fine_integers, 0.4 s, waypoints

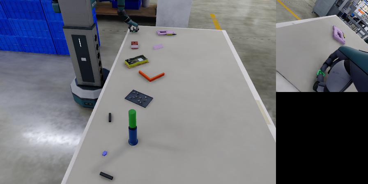R 153 -448 760, 8 0 -100, 6 -100 0, 3, tips 18 33 106, 18 59 108, 7 44 67. Base. Camera -1634 -730 1551, 74 10 -66, 13 -99 0
15295,-44753,76024,-31354,-951,-1205,336,1804,3313,10623,1823,5864,10791,666,4433,6666,0,0,0

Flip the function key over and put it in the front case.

15225,-44809,77153,-31294,-2659,62,139,1825,3426,10473,1929,5603,10667,666,4445,6670,-21,0,1
